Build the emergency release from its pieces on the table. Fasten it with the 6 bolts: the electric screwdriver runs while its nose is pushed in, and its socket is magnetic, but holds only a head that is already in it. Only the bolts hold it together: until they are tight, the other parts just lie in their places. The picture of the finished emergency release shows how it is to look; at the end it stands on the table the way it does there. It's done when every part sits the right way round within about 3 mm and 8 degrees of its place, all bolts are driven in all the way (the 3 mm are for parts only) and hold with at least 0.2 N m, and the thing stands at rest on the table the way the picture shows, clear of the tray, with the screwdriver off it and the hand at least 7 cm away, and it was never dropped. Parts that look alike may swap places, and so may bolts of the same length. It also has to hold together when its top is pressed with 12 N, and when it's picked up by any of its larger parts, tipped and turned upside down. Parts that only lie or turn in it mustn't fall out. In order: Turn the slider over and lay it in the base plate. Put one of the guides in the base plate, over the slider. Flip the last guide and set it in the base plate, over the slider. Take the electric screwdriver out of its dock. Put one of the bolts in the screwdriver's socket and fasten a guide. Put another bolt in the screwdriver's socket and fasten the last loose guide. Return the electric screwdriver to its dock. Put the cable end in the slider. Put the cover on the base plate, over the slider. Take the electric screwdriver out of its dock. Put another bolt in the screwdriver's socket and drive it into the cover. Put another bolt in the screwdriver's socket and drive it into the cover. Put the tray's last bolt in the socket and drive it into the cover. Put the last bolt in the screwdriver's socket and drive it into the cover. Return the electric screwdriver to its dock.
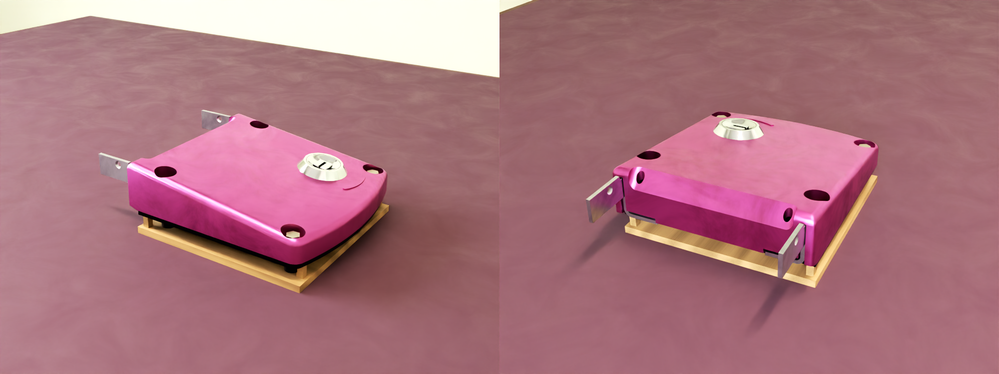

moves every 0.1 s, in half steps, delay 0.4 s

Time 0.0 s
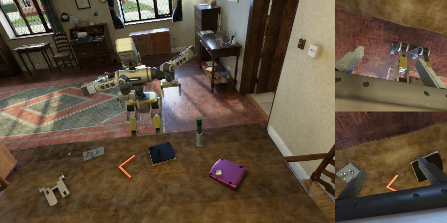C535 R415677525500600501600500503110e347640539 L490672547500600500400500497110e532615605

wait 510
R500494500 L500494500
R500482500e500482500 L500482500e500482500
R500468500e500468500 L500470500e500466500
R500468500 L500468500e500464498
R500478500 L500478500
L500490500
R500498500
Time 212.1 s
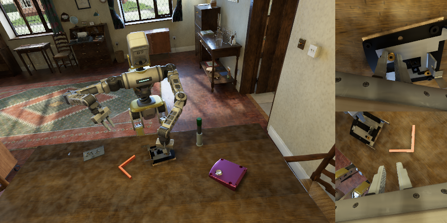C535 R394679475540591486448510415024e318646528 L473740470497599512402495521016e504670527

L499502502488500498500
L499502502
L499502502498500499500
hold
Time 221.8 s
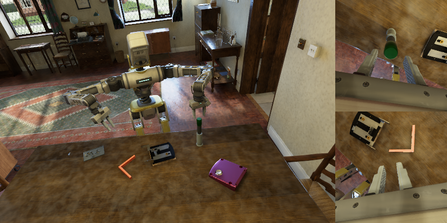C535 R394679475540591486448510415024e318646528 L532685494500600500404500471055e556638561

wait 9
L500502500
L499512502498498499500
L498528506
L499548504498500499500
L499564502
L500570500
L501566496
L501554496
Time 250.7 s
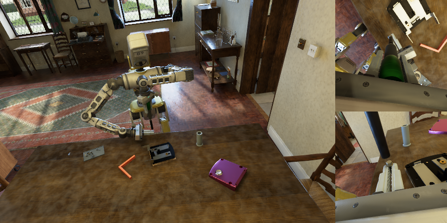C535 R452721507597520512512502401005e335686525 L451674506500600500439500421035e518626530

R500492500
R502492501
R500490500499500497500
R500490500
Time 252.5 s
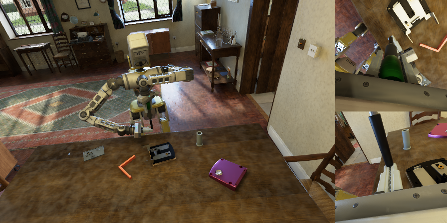C535 R451715507597519512512501401000e333683524 L451673506500600500439500421035e518625530

hold
hold
hold
hold
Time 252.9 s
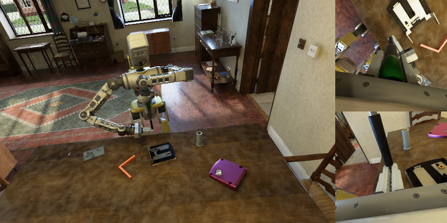C535 R451716507597519512512501401017e333683524 L451674507501600500439500421035e518626530

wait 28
R492498500 L500492500
R475494499 L503482497
R457492497504502501496 L512486483
R443492495507504504500 L527506460
R445496494514506509500 L540524439
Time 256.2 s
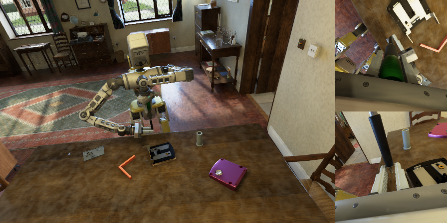C535 R451716507597519512512501401017e333683524 L451674506500600500439500421035e518626530

R456502495523510513500 L545530428e511518499
R465506498529514515500 L547532429
R467508498531514516500 L547536429
R466508496531514516500 L548540427
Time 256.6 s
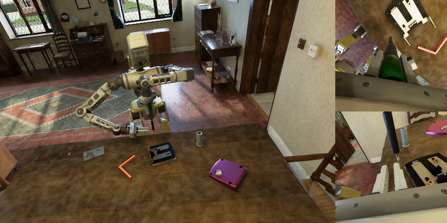C535 R440714506597522510509507401013e326676528 L456675499500600500439500421035e520627530

R466506496530514518500 L551538424
R464506493530516518500 L547536429
R464508493530516518500 L537536440
R464510495530514518500 L521534460
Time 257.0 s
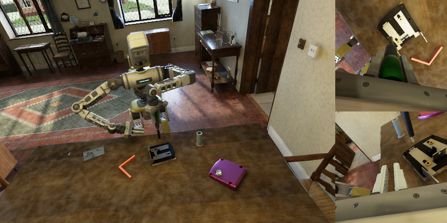C535 R434716505595530507498527404013e322670529 L465681485500600500439500421035e521631530

R466510496530514518500 L507530483
R465510498533514516500 L498520499
R465508498533514516500 L497508501498500499500
R465508498530514518500
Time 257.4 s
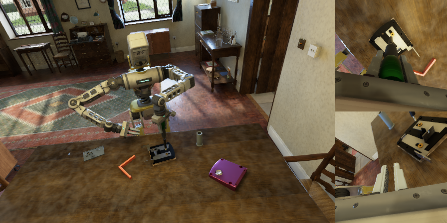C535 R425718504590543504481549415013e319660531 L474691470501600500439500421035e518637527

R463508499528516517500
R462508501528518517500 L497496501
R463506499528520517500
R463506499528520517500
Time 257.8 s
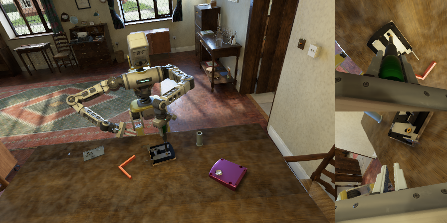C535 R418719503586551506467562429013e317656532 L474694470501600499439500421035e518639527

R463508497526522516500
R463508497524524516500
R465508498522524515500
R465506498521526515500
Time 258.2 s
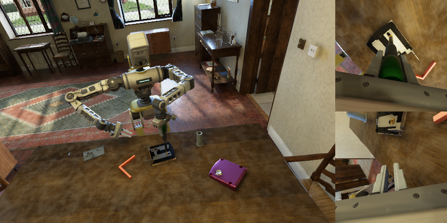C535 R410721503579561506451570449013e315651535 L474694470501600499439500421035e518639527

R466506496521528515500
R464506495522528517500
R463508497522526517500
R465508498521528515500
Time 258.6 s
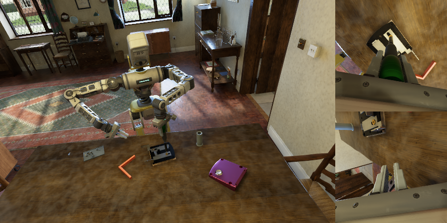C535 R402722503573568504435571471013e314648538 L474694470501600499439500421035e518639527

R465506500521528515500
R465504500520528517500
R463506499520528517500
R461508498522528517500
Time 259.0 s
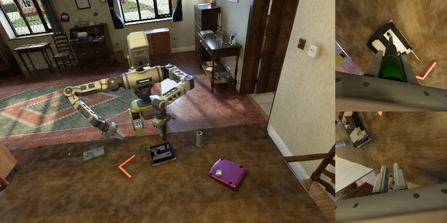C535 R395724502565576502424565497013e313644541 L474694470501600499439500421035e518639527

R461508496521528515500e497500510
R463506497519528514500
R465504498518528516500
R463506497516530515500
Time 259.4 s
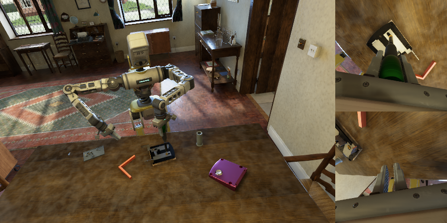C535 R386725502554584502419552526013e312640543 L474694470501600499439500421035e518639527

R463508497514532515500
R463508497512532514500
R463506497510532516500
R461506496508534515500
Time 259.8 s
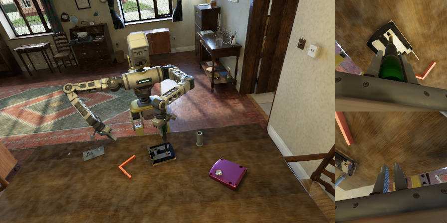C535 R379726501546589503421540547013e312640545 L474694470501600499439500421035e518639527

R462506495506534514500
R462504495506534514500
R462502495506534514500
R463504497506534514500
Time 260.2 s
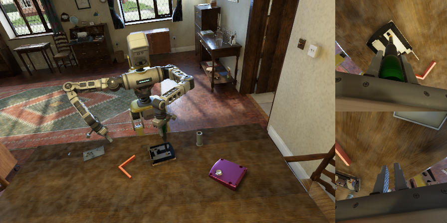C535 R370728500535594500434525570013e312637547 L474694470501600499439500421035e518639527

R463506497506536514500
R463506497506536514500
R463504497506534514500
R463504497507534513500
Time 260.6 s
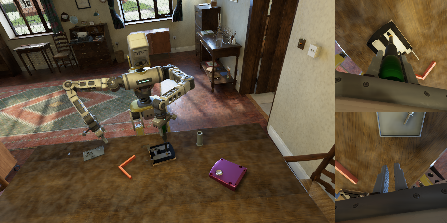C535 R362729499525597497452515586013e312635548 L474694470501600499439500421035e518639527

R461504496507534513500
R461506498506534514500
R460506500508536515500
R466514500507530513500
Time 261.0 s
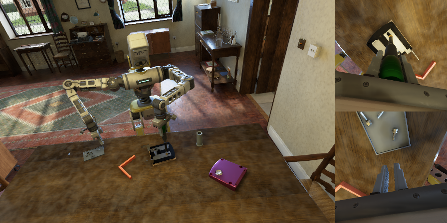C535 R355730498515599496472508596013e312635549 L474694470501600499439500421035e518639527

R477530499503522509500
R485540500502512507500
R494540500501504503500
R498528499
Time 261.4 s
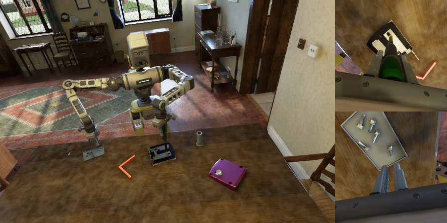C535 R346732498503600499499501600013e312635548 L474694470501600499439500421035e518639527

R500514500
hold
hold
hold
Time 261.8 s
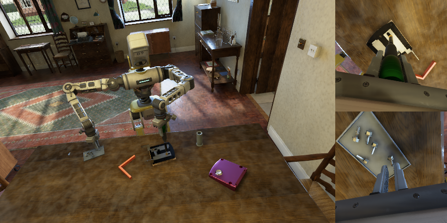C535 R344740498500600500505500600013e312639544 L474694470501600499439500421035e518639527

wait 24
L499502502
L499508504
L499510504
L499506502
L500504500
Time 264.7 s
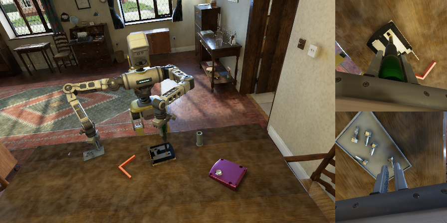C535 R344740498500600500504500600013e312639544 L474694470501600499439500421035e518639527

L500508500
L500510500
L503510499
L503512499
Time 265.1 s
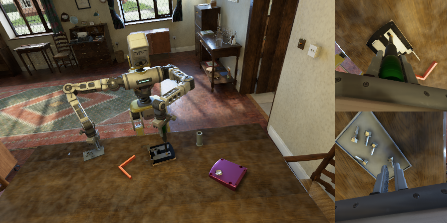C535 R344740498500600500504500600013e312639544 L474695470501600499439500421035e519640527

L502516501
L499518502
L497522501
L497522501
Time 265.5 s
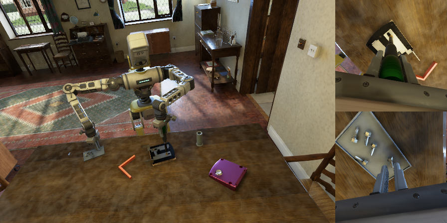C535 R344740498500600500504500600013e312639544 L474696470501600499439499421035e519640527

hold
hold
hold
hold
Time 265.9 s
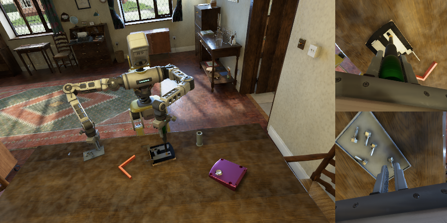C535 R344740498500600500504500600013e312640544 L473698471501600499439500421035e518641527

L503502499
L502506501
L500510500
L500510500
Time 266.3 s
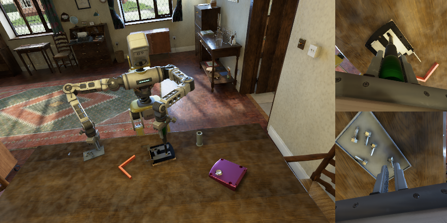C535 R344740498500600500504500600013e312639544 L473699471501600499439499421035e519642527

L500510500
L502512501
L502512501
hold
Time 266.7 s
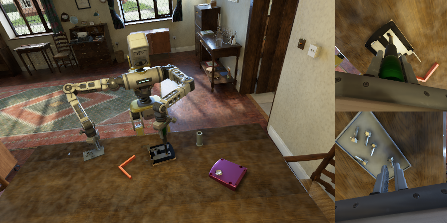C535 R344740498500600500504500600013e312639544 L473700470500600499439499421035e519642527

L503512499
L503514499
hold
hold
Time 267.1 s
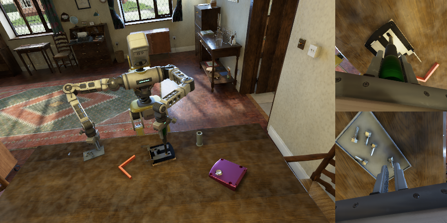C535 R344740498500600500504500600013e312639544 L473700471500600499439499421035e519642527

hold
hold
L502514501
hold
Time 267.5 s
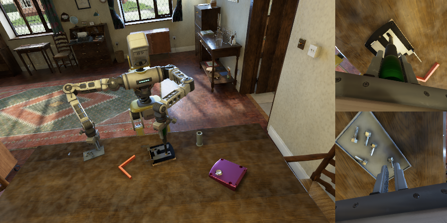C535 R344740498500600500504500600013e312639544 L473700471500600499439500421034e519643527

hold
hold
hold
hold
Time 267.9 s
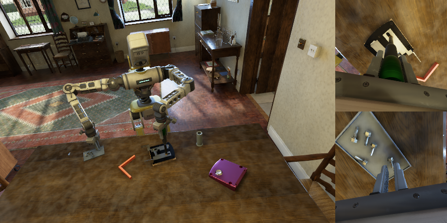C535 R344740498500600500504500600013e312640544 L473700470500600499439499421035e519643527

L504514501
hold
hold
L504514501
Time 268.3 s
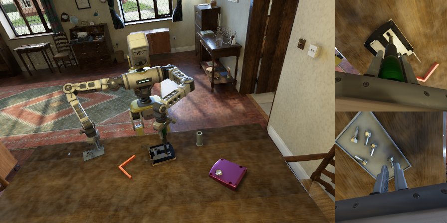C535 R344740498500600500504500600013e312640544 L473701470500600498439499421034e519643527

hold
L504514501
hold
L503512499
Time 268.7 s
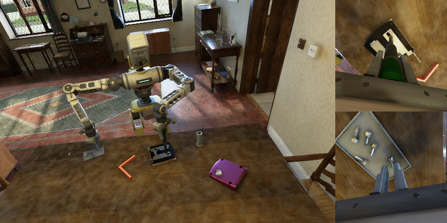C535 R344740498500600500504500600013e312639544 L473701470500600498439498421034e519643527

hold
L502514501
hold
hold
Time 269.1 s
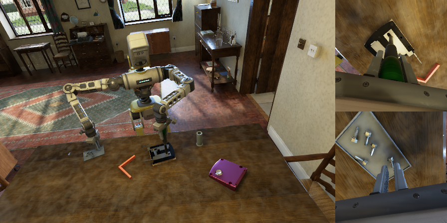C535 R344740498500600500504500600013e312639544 L473702470500600499439499421035e519643527

hold
hold
hold
hold
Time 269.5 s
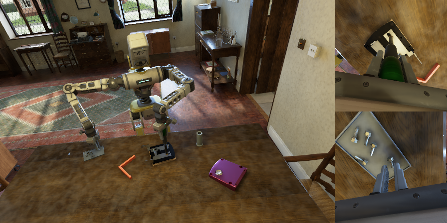C535 R344740498500600500504500600013e312639544 L473702471500600499439499421035e519643527

L503512499
hold
L502512501
L502512501
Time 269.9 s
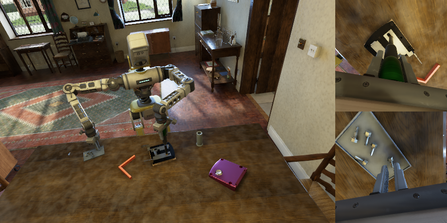C535 R344740498500600500504500600013e312639544 L473702471500600499439499421035e519643527

L502514501
hold
hold
hold
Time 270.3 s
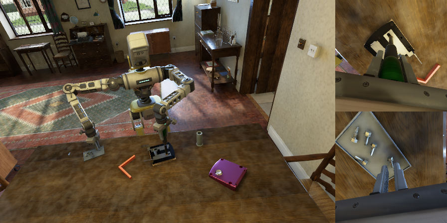C535 R344740498500600500504500600013e312639544 L473703471500600499439499421035e519644527

hold
hold
hold
hold
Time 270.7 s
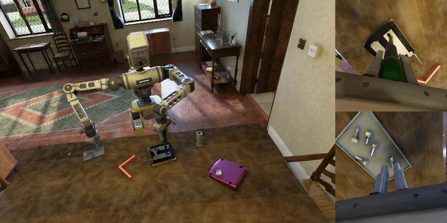C535 R344740498500600500504500600013e312639544 L473703471500600499439499421035e519644527

Le498522499
Le498522499
Re499502502
hold
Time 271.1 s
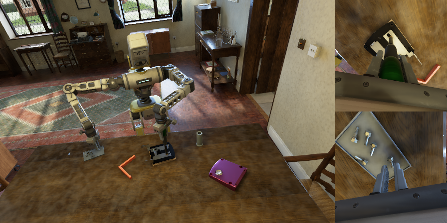C535 R344740498500600500504500600013e312639544 L473703470501600499439499421035e519644527

hold
hold
hold
hold
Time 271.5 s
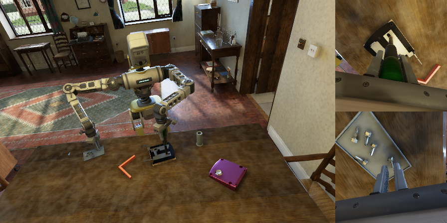C535 R344740498500600500504500600013e312640544 L473703470501600499439499421035e519647527

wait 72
R500508500 L502502501
R500518500 L503490499
R499522502 L502474501
R499520502 L499458502
R501516503 L497450501
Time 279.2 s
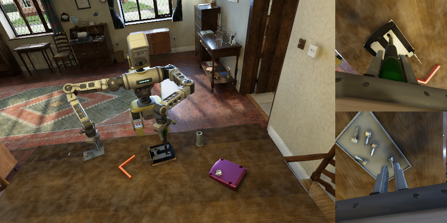C535 R344740498500600500504500600013e312640544 L473703470501600499439499421035e519647527

R502514501 L496464501
R502510501 L497480501
R500504500
hold
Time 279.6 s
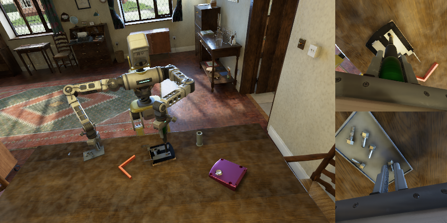C535 R344744498500600500504500600014e312642543 L474697471501600499439500421035e519644527

hold
R500500500500500500487
hold
hold
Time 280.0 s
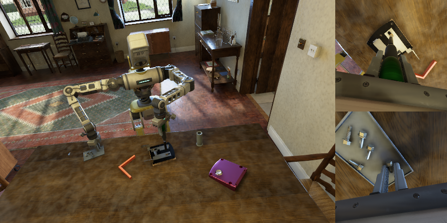C535 R344746498500600500504500600013e313643542 L473693471501600499439500421035e519642527

hold
hold
hold
hold
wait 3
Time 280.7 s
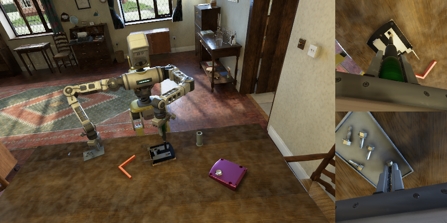C535 R344746498500600500504500600005e313643542 L473693471501600499439500421035e519642527

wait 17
R500488500 L494492500
R502472501 L483482501
R506460500499496497500 L467470506
R511456499497490497500 L451462510
R522466496494480492500 L439454515502502501500
R536486492493472489500 L435448515
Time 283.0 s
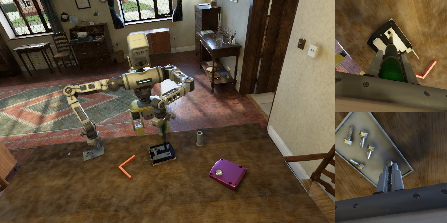C535 R344744498500600500504500600005e312642542 L472693471501600499439500421035e518642527

R541496490491466487500 L435448515
R543498490490466486500 L439454515
R543496490490466486500 L452464512
R543494490490466486500 L468474509
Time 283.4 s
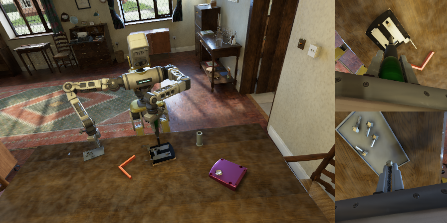C535 R349737497505600497491504600005e312638546 L459683474501600500438500421035e510636525

R543494490490466486500 L484484505
R543494490490468486500 L493492502
R543494490490468486500
R542494492490466486500
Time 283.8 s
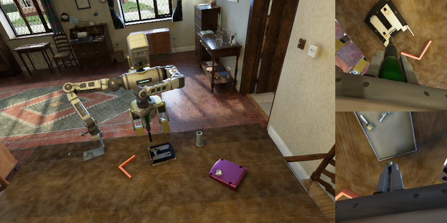C535 R357736496515599493469512594005e312639545 L450675476501600500438500421035e503633524

R544494493490466486500
R545496491489466488500
R543496490487468488500
R539496489485468487500
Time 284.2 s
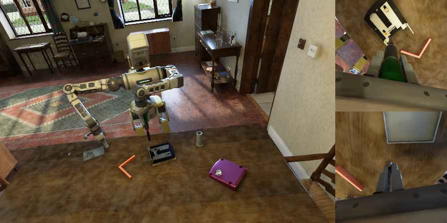C535 R366735493527596490449523583005e312640544 L448674476501600500438500421035e501632524

R540494492485470487500
R542494494485470489500
R544494495482470490500
R542494494478472489500
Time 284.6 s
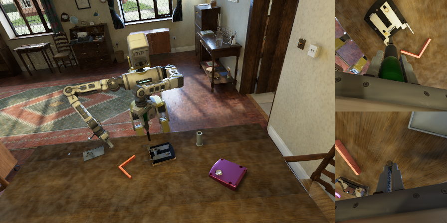C535 R376734491540591490431537563005e313644541 L448674476501600500438500421035e501632524

R540494493478472489500
R540494492478472489500
R541494488476474489500
R543494490474474488500
